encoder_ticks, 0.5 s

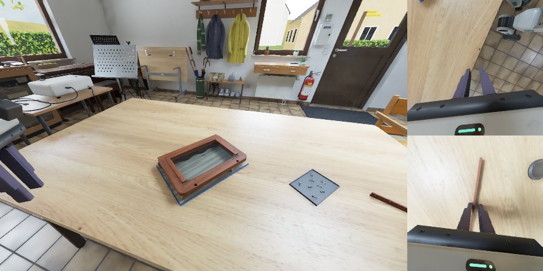R joints 112 88 -113 71 -89 89 118, 361 -656 17, 0 0 -100, -72 70 0, 19. L joints 97 78 -71 110 100 -113 -40, 370 401 152, 0 0 -100, -97 -26 0, 25. Torso joints 211. Base. Camera 159 0 440, 84 0 -55, 0 -100 0
3324,3050,762,2861,1035,3065,3385,19,3147,2935,1235,3304,3190,763,1588,25,211,0,0,2048

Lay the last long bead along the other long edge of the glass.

3334,3071,777,2898,1020,3087,3404,19,3147,2935,1235,3304,3189,763,1588,25,211,0,0,2048
